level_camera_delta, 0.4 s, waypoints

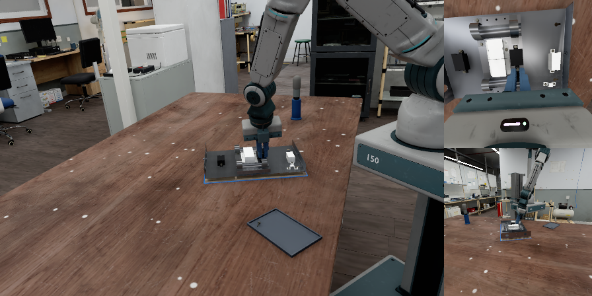R 94 440 949, 4 96 29, 100 -5 2, 6. Base. Camera 497, -3 40 92, 100 7 0

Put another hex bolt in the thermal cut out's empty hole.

R500507502500500501499 B500500500
